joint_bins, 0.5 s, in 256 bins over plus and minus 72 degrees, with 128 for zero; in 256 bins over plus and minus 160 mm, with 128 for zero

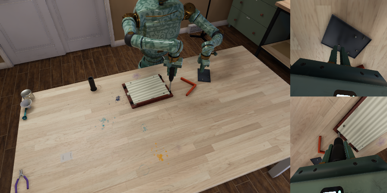R joints 111 18 -88 68 -126 119 40, 617 -112 191, 0 0 -100, -51 -86 0, 33. L joints 67 40 -56 107 114 -132 1, 504 206 42, 0 0 -100, 97 -22 0, 11. Torso joints 212. Base. Camera 1466 -570 1030, -64 20 -74, 32 95 -1

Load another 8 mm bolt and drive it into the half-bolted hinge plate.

124 128 131 128 124 127 128 0 123 126 129 125 120 132 123 25 128 128 128 128
